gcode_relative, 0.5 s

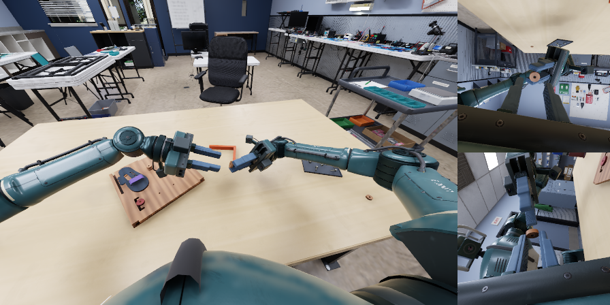R 399 -99 177, -42 89 19, 23 30 -92, 19. L 407 -45 198, -16 -93 -34, 96 -23 16, 34. Base. Head -12 42. Camera 111 -18 494, 73 -16 -67, -21 -98 0

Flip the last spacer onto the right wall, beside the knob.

T1 G91 G1 X-1.4 Y2.5 Z0.5 A0.0 B0.0 C0.0 S0.0
